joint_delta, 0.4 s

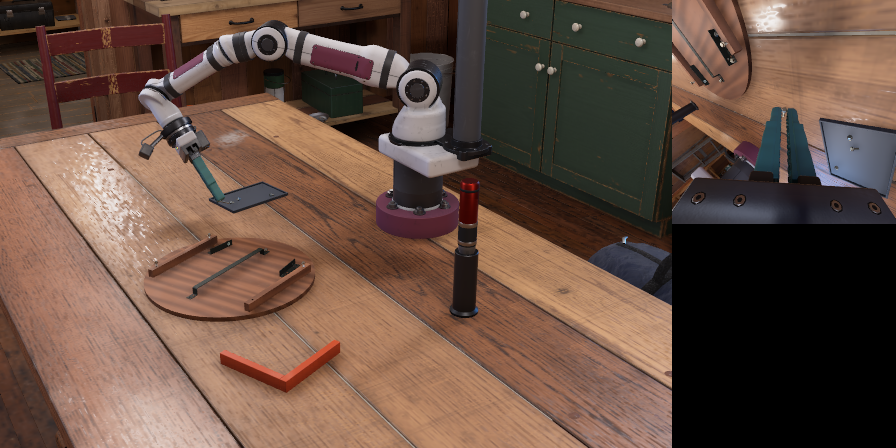R joints 42 69 52 -24 117 104, 345 -222 819, -26 58 -77, -23 -82 -53, 6. Camera 964 1347 1509, -45 -79 -41, -86 50 -2

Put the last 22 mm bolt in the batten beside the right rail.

R439454598686398350494
